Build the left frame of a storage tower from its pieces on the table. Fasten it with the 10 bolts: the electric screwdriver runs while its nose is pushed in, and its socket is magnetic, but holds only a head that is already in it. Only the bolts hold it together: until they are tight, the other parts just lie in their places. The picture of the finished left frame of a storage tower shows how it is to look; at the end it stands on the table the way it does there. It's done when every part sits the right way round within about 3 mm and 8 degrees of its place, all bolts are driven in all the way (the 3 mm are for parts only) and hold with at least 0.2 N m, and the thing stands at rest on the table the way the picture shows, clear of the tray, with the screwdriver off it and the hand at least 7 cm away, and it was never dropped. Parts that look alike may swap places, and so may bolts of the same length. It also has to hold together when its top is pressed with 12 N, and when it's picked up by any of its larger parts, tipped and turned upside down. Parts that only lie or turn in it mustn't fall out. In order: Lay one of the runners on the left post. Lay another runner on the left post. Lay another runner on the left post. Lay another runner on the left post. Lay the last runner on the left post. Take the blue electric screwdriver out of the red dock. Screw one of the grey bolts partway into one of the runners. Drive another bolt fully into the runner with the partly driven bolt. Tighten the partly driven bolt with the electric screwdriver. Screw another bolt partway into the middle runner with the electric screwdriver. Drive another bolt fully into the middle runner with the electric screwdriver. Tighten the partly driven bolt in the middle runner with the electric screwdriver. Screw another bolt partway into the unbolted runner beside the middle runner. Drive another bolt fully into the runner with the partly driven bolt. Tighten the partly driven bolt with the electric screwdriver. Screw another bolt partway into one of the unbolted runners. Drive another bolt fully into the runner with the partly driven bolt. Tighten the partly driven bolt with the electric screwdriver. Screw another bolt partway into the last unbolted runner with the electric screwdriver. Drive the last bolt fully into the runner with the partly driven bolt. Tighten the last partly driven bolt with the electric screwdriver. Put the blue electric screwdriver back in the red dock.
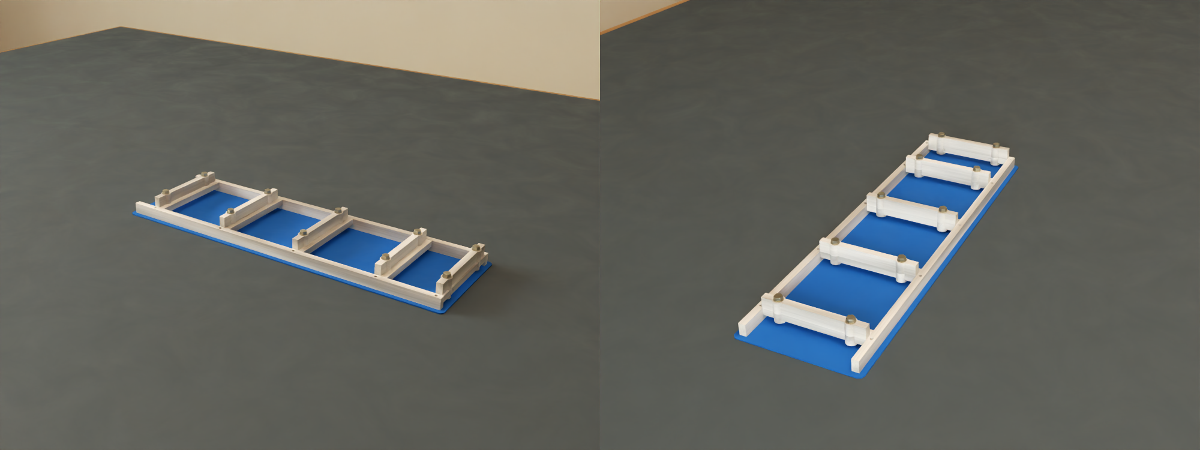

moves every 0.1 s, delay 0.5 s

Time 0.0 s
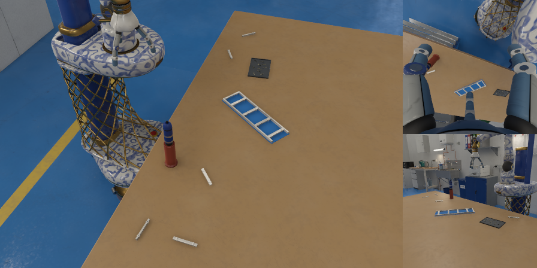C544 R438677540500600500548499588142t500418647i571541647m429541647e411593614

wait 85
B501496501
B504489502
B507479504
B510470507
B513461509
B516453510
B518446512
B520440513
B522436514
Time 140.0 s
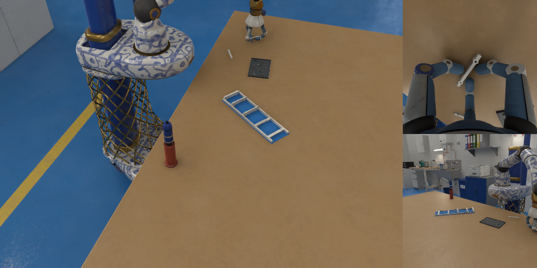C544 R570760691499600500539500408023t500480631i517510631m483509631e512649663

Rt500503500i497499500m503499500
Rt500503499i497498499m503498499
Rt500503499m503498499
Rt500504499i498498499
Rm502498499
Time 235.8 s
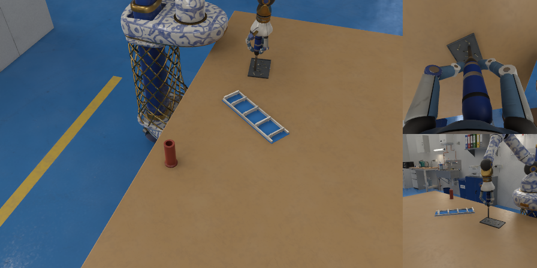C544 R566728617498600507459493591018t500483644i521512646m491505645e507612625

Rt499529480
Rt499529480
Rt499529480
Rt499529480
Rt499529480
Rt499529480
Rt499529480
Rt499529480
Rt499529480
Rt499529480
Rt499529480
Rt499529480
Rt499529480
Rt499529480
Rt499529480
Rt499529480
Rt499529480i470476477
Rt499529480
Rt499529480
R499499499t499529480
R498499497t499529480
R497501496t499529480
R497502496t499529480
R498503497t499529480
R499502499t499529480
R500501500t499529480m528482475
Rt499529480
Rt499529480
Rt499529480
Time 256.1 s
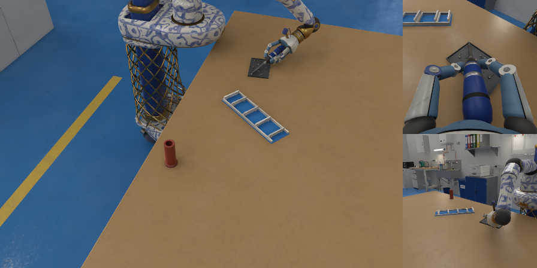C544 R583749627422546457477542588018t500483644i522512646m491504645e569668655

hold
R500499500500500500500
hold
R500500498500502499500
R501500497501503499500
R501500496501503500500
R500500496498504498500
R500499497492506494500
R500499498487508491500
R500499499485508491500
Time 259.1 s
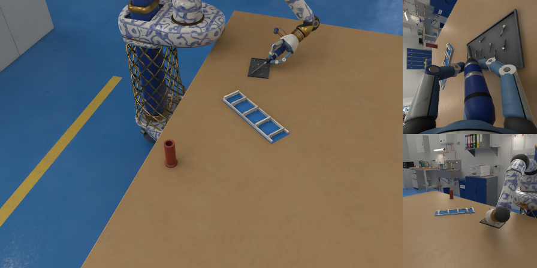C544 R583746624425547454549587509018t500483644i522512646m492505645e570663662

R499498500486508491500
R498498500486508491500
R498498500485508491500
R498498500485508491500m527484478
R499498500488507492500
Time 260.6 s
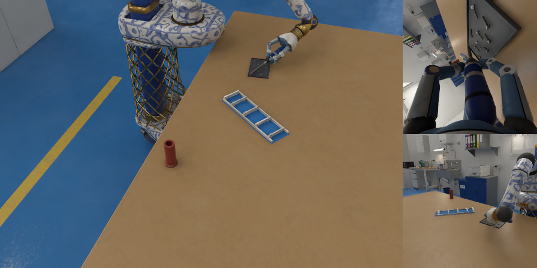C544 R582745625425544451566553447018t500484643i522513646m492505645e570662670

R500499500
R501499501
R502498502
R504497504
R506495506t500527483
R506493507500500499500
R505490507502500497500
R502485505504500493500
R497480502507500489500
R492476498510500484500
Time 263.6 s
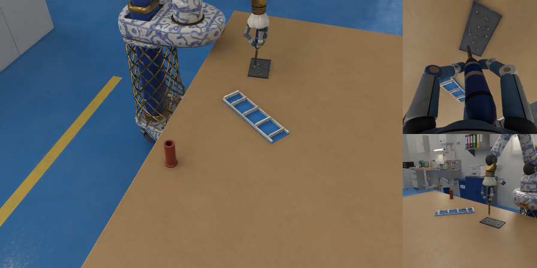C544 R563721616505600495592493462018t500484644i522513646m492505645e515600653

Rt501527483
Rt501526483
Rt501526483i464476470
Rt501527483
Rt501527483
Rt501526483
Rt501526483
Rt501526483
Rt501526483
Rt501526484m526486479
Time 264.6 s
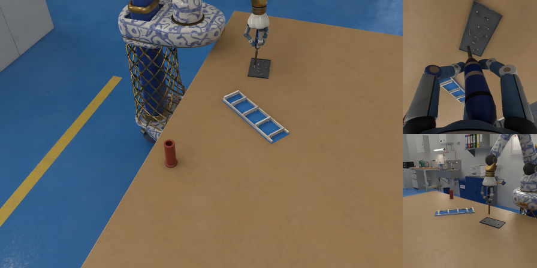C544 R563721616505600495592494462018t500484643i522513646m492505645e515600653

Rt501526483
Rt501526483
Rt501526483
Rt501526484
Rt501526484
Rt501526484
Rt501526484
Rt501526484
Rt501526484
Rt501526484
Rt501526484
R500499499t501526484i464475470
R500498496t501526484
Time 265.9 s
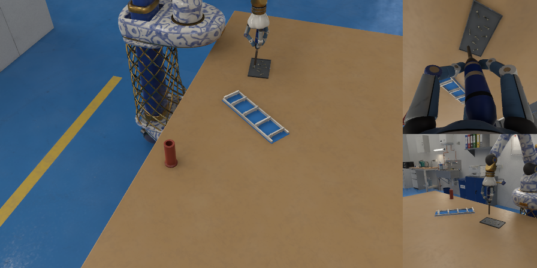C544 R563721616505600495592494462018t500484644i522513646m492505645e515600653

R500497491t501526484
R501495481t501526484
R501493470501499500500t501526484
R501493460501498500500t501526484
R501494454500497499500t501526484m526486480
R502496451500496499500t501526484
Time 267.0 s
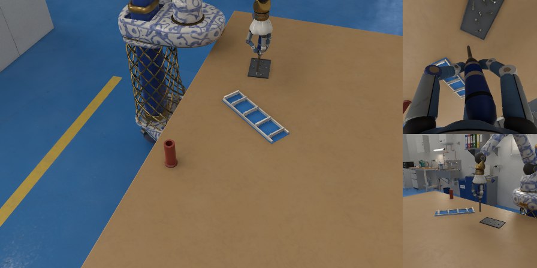C544 R563718597506600497593494465018t500484644i522513646m492505645e516603645

R501500451499496499500t501526484
R501500450499496499500t501526484
R501500451499495499500t501526484
R500500451500495499500t501526484
R501500455500496499500t501526484m526487480
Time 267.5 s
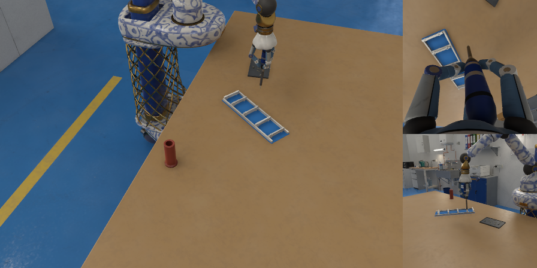C544 R564717573507600499596493472018t500484644i522513646m492505645e518613629

R501502460499497499500t501526484
R501503470499497499500t501526484
R499504478t501526484
R500505486t501526484
R501505491t501526484
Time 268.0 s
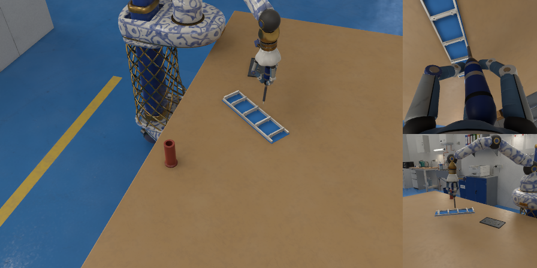C544 R563718545508600500598492481018t500484644i522513646m492505645e519629613

R501504495t501526484
R500502497t501526484
Rt501526484
R500499500t501526484
Rt501526484
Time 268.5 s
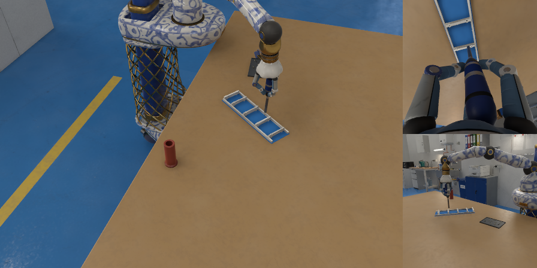C544 R563720532509600501598491485018t500484644i522513646m492505645e521647604

Rt501526484
Rt501526485
Rt501526485
Rt501526484
Rt501525484
Rt501525484
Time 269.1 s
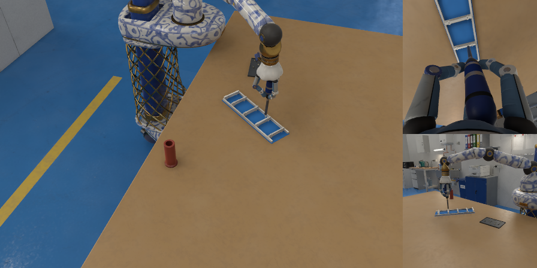C544 R563722531509600500598491484018t500484644i522513646m492505645e521649603

Rt501525484
R500499500t501525484
Rt501525484
Rt501525484i464475468
Rt501525484
Rt501525484
Rt501525485m525487481
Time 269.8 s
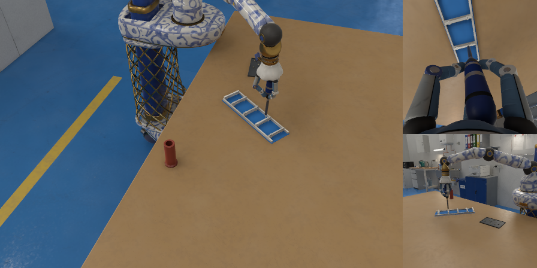C544 R563721531509600500598491484018t500484644i522513646m492505645e521649603

Rt501525485
Rt501525485
Rt501525484
Rt501525484
Rt501525484
Rt501525484m525488481
Rt501525484
Rt501525484
Rt501525485
Rt501525485 B501501500
Rt501525485 B504503500
Rt501525485 B506506500
Rt501525485 B506506500
Rt501525485 B505505500
Rt501525485
Rt501525485
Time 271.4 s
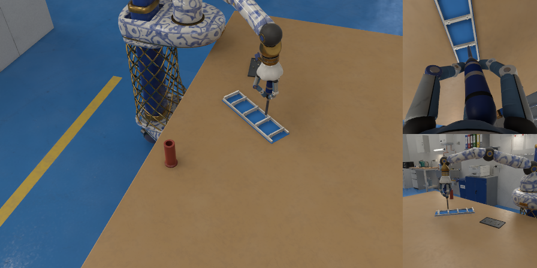C544 R563721531509600500598491484018t500484644i521513646m492505645e521649603

Rt502525485
Rt502525485
Rt502525485
Rt502525485
Rt502525485
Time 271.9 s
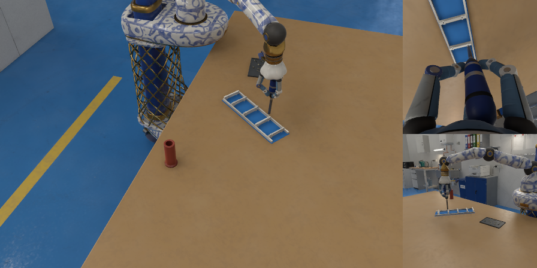C544 R567722532509600500598491484018t500484644i521513646m492505645e524649604

Rt502525485
Rt502525485m525488482
Rt502525485
Rt502525485
Rt502525485
Rt502525485
Rt502525485
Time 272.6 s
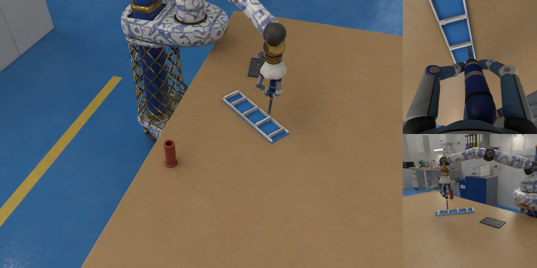C544 R566721532509600500598491484018t500484644i521513646m492505645e524649604

Rt502525485
Rt502525485
Rt502525485
Rt502525485
Rt502525485
Rt502525485
Rt502525485
Rt502525485 B499500500
Rt502525485
Rt502525485
Rt502525485m525489482
Rt502525485i463475467
Rt502525485
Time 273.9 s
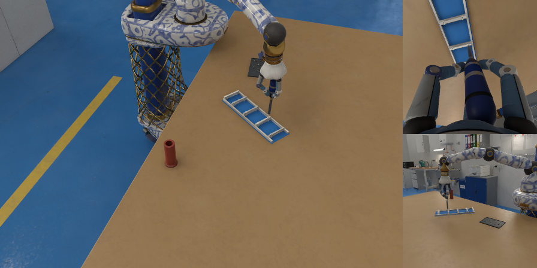C544 R566721532509600500598491484018t500484644i521513646m492505645e524649604

Rt502525485
Rt502524485
Rt502524485
Rt502524485
Rt502525485
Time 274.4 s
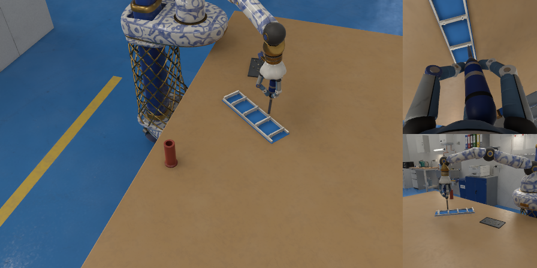C544 R566722532509600500598491484018t500484644i521513646m492505645e524649604

Rt502524485
Rt502524485m524489482
Rt502524485
Rt502524485
Rt502524485
Rt502524485
Rt502524485
Rt502524485
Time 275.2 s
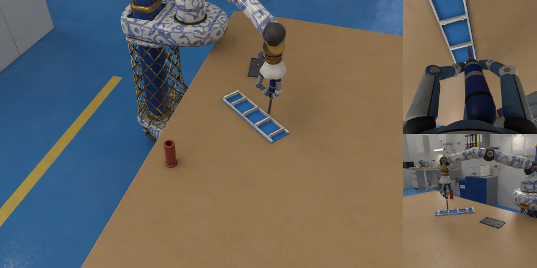C544 R566721532509600500598491484018t500484644i521513646m492505645e524649604

Rt502524485
Rt502524486
Rt502524486
Rt502524486
Rt502524486
R500501500t502524486i464474467
R500504500t502524486m524489483
R500505500t502524486e500507500
R500504501t502524486
Rt502524486
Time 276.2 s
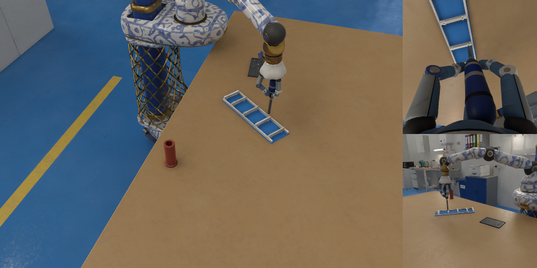C544 R566721532509600500598491484018t500484644i521513646m492505645e524649604

Rt502524486
R499499500t502524486
Rt502524486
Rt502524486
Rt502524486
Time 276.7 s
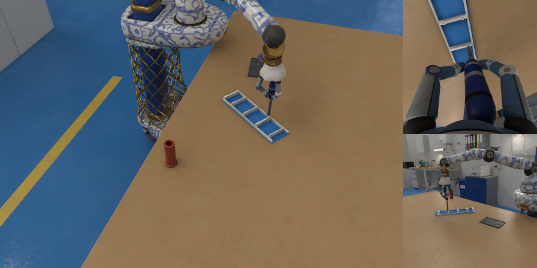C544 R566724532509600500598491484018t500484644i521513646m492505645e524652604

Rt502524486
Rt502524486
Rt502524486
Rt502524486m524490483
Rt502524486
Rt502524486
R501500500t502524486
R501502500t502524486
R501504500t502524486
R500504500t502524486
R500502500t502524486
R500501500t502524486
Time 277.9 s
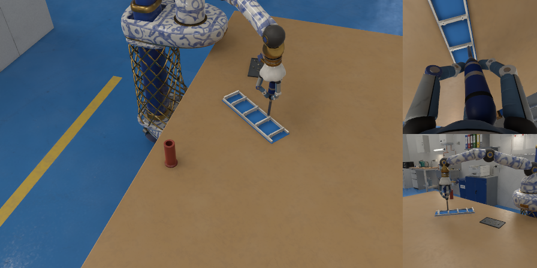C544 R566724532509600500598491484018t500484644i521513646m492505645e524651604

Rt502524486
R501500500t502524486
R502500500t502524486
R501500501t502524486
R500500502t502524486
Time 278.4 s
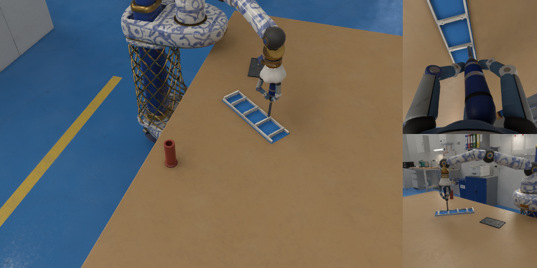C544 R566725532509600500598491484018t500484644i521513646m492505645e524652604

R499500502t502524486
R498500501t502524486
R498500500t502524486
R499500499t502524486
R499499498t502524486
R500500498t502524486
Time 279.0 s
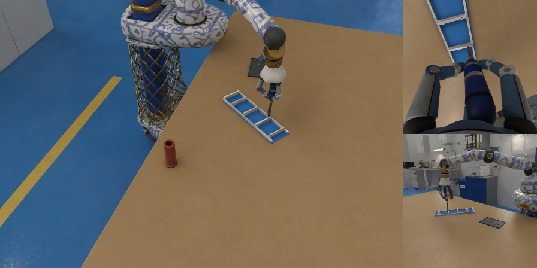C544 R567725532509600500598491484018t500484644i521513646m492505645e525652604

R501500499t502524486i464474466
R502499500t502524486
R502499500t502524486
R501500501t502524486
R500500501t502524486m523490484
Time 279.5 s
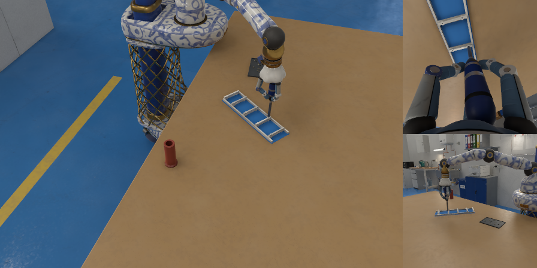C544 R566725532509600500598491484018t500484644i521513646m492505645e524652604

R499500501t502524486
Rt502524486
Rt502524486
Rt502524486
Rt502524486
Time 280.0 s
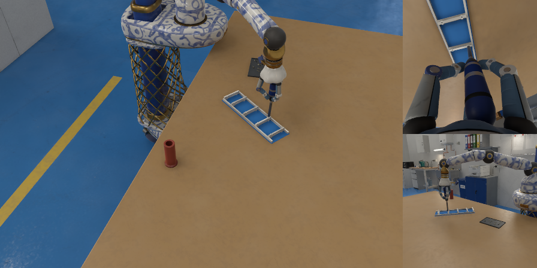C544 R567725532509600500598491484018t500484644i521513646m492505645e525653604

Rt502524486
Rt502524486
Rt502524486
Rt502524486
Rt502524486
Rt502524486
Rt502524486
Rt502524486
Rt502524486
Rt502524486
Rt502524486
Rt502524486
Rt502524486
Rt502524486
Rt502524486
Rt502524486
Rt502524486
Rt502524486
R500501500t502524486m523491484
R500504500t502524486e501507500
R500507500t502524486
Rt502524486
Rt502524486i464474467
Rt502524486
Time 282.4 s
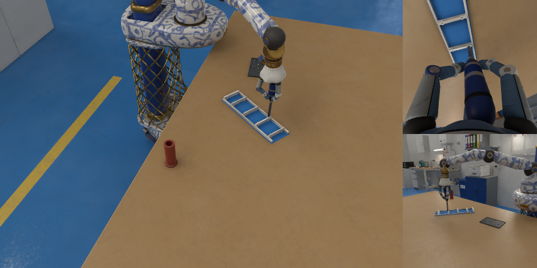C544 R566725532509600500598491484018t500484644i521513646m492505645e524652604

Rt502524486
Rt502524486
Rt502524486
Rt502524486
Rt502524486
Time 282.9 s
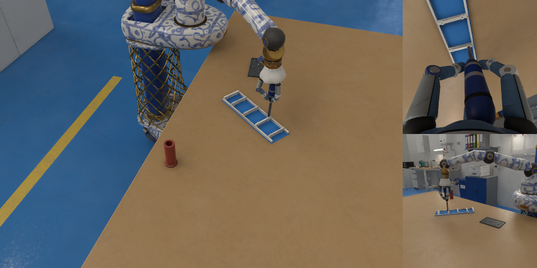C544 R566726532509600500598491484018t500484644i521513646m492505645e525654604

Rt502524486
Rt502524486
Rt502524486
Rt502524486
Rt502524486
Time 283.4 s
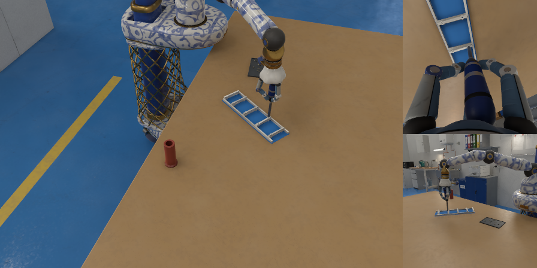C544 R566726532509600500598491484018t500484644i521513646m492505645e525654604

Rt502524486
Rt502524486
Rt502524486
Rt502524486
Rt502524486
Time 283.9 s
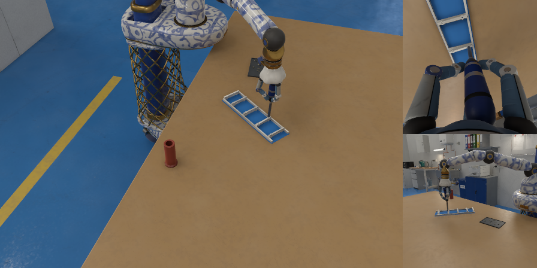C544 R566726532509600500598491484018t500484644i521513646m492505645e525654604

Rt502524486
Rt502524486
Rt502524486
Rt502524486
Rt502524486
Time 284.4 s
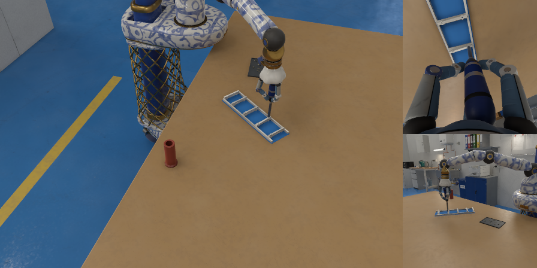C544 R566726532509600500598491484018t500484644i521513646m492505645e525654604

Rt502524486
Rt502524486
Rt502524486
Rt502524486
Rt502524486
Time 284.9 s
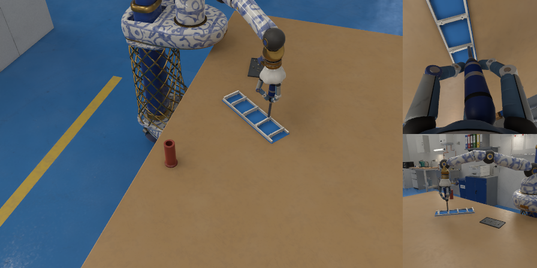C544 R566727532509600500598491484018t500484644i521513646m492505645e525654604

Rt502524486
Rt502524486
Rt502524486
Rt502524486
Rt502524486m522491485
Rt503524486
Rt503524486
Rt503524486
Rt503524486
Rt503524486
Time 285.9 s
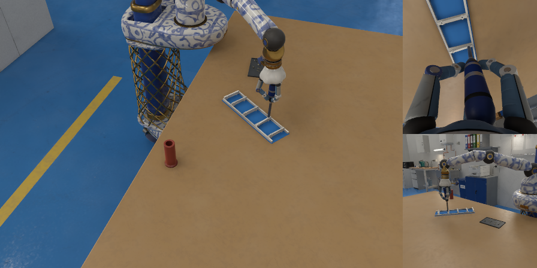C544 R566727532509600500598491484018t500484644i521513646m492505645e525654604

Rt502521489i467478474m519492488
Rt501509496i485489492m509497496
Rt500499500i500499500m500501500
Rt500499500i501500500m499500500
Rt500498500i501500500m499501500
Rt500498500i501500500m498501500
Rt500496500i503501500m496502500
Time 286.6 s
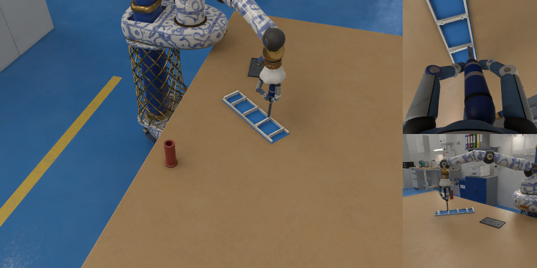C544 R566727532509600500598491484018t500484644i521513646m492505645e525654604

Rt500493501i504502500m490505500
R500503500t500494502i503501500m489506500
Ri501500500
Ri498499500m495503501
R500502503504500500500i497498500
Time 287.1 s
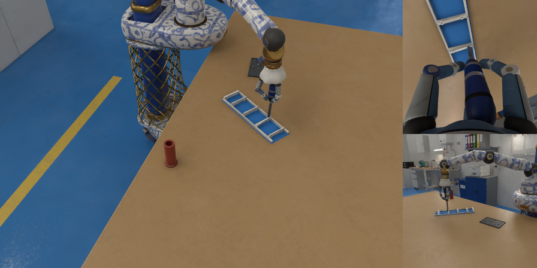C544 R567727532509600500598491484024t500480644i524515646m489507646e525654604

R501500506509500500500t500501500i499499500m501500500
R500500505508500500500t500502500i496498500
R500502503i496498500
Ri496498500m501499500
Rt500504499i496497498m505496498
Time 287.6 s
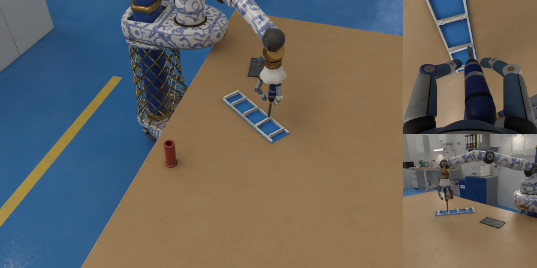C544 R567727532509600500598491484039t500474646i526516646m478513646e525654604

R500499500t500509497i490494495m512493495
R500496500t500499501i500500501m499500501
R500496500498500502500i502501502m496503502
R501497500495500504500t500495502m495503502
R501498501493500506500t500498500m498501500
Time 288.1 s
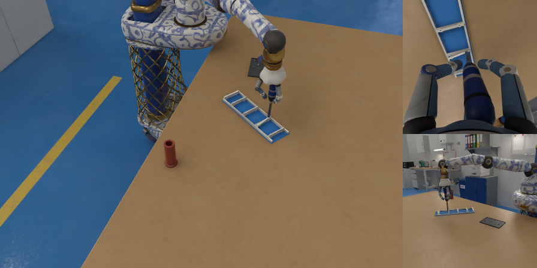C544 R567726534510599509598492484033t500476646i522513646m479512646e525663602

R501499501492500507500
R501499501494500505500t500501500
hold
hold
Rt500502500i498499500m501500501
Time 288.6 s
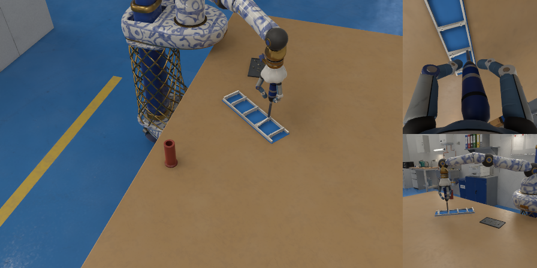C544 R567725534506600505599495484033t500475647i521512647m479512647e526660603

Rt500503498i496498498m503499499
Rt500508497i490494496m509495496
R500501500t500500501i499500500m501499500
R500502501t500500501i499500500m501499500
R500502501t500504498i495497498m506496498
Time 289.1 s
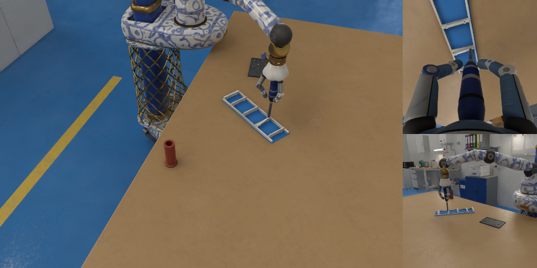C544 R567725534500600498599500484033t500476647i521512647m479512646e528653606

Rt500506497i493496497m508495497
Rt500503498i496497498m505497498
Rt500501500i498499499m503499499
Rt500499500i499500500m501500499
Ri499500500
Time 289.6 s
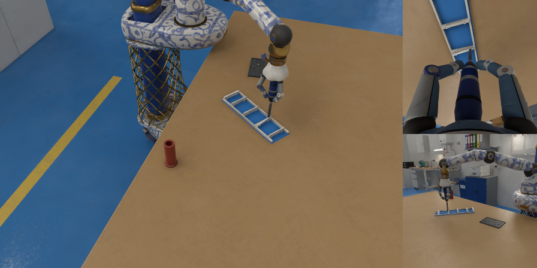C544 R567726534500600498599500484027t500478647i518511646m481511646e528653606

R500501500i501500500m501500500
Rt500502499i498499499m503499499
R500502500t500505498i495497497m506497497
Rt500506498i493496497m508496497
R501502500i493496497m508495497
R501503500t500506498i492495497m509495497
Rt500505498i493496497m508496497
R500500500t500504499i495498498m506497498
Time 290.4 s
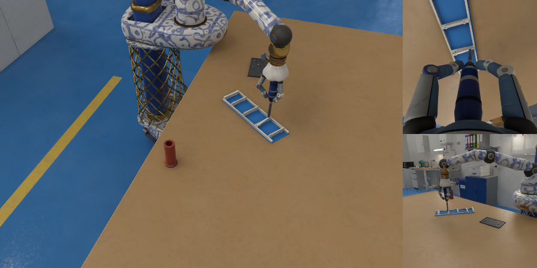C544 R567726534500600498599500484027t500478646i518510646m481511646e528653606

Rt500503499i496498498m505498498
hold
hold
hold
hold
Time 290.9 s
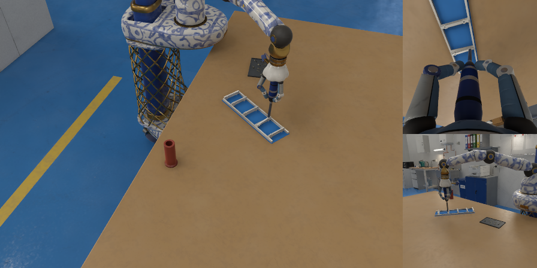C544 R567726534500600498599500484024t500480646i517509645m482510646e529654606

Rt500503499i496499499m504498498
Rt500501499i498500499m502499498
Ri499500500m502499499
Rm501499500
Rt500503499i496498498m504498498
Rt500506498i493496497m508496496
hold
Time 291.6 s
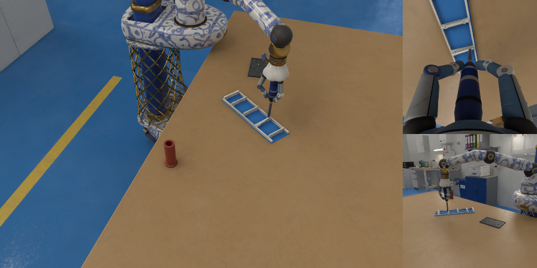C544 R567726534500600498599500484025t500479646i517510645m482510646e529654606

Rt500502499i497498499m504498499
Rt500499500i501500500m499500500
Rt500498500i501501500m499501500
Rt500498500i502501500m498501500
Rt500498500i502502500m498501500
Rt500497500i503502500m497502500
Rt500497500i504502500m497502500
Rt500497501i504502501
R500501499499500500500m498501501
R499500497496500501500
